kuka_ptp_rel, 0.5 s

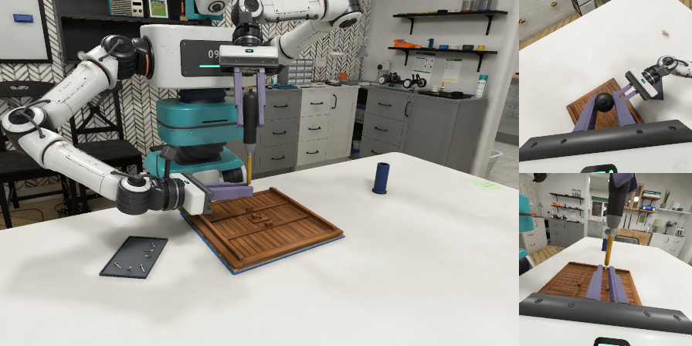R joints 45 50 -70 89 -28 55 -102, 430 -56 125, -6 98 -16, 100 6 -1, 14. L joints 119 14 -96 110 -92 74 -104, 439 -50 291, 45 -19 -87, -39 -92 0, 34. Torso joints 338. Base. Camera 1107 -431 457, -80 49 -35, 51 86 3

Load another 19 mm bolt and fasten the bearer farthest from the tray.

R: PTP_REL {A1 2.49, A2 5.17, A3 -0.90, A4 1.27, A5 -2.03, A6 2.04, A7 -4.57}
R: GRIP(14.7)
L: PTP_REL {A1 0.24, A2 0.10, A3 -0.21, A4 0.68, A5 0.11, A6 0.68, A7 2.92}
L: GRIP(0.4)
SET_torso({t1 -0.9})
